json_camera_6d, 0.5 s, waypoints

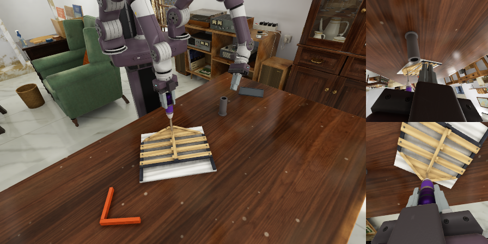R -64 -83 859, 8 79 61, -74 46 -50, 35. L 262 -177 1002, -26 96 5, 59 20 -78, 2. Base. Camera 1423, -5 -78 -63
{"right": {"position": [-0.064, -0.083, 0.859], "rotation": [0.672, 0.404, -0.621, -0.736, 0.460, -0.497], "gripper": 0.035}, "left": {"position": [0.262, -0.177, 1.002], "rotation": [0.761, 0.177, 0.624, 0.594, 0.198, -0.780], "gripper": 0.002}, "base": [0.000, 0.000, 0.000]}

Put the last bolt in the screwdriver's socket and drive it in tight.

{"right": {"position": [-0.064, -0.081, 0.860], "rotation": [0.671, 0.403, -0.623, -0.736, 0.462, -0.494], "gripper": 0.000}, "left": {"position": [0.233, -0.179, 0.988], "rotation": [0.525, 0.203, 0.827, 0.779, 0.278, -0.562], "gripper": 0.000}, "base": [0.000, 0.000, 0.000]}
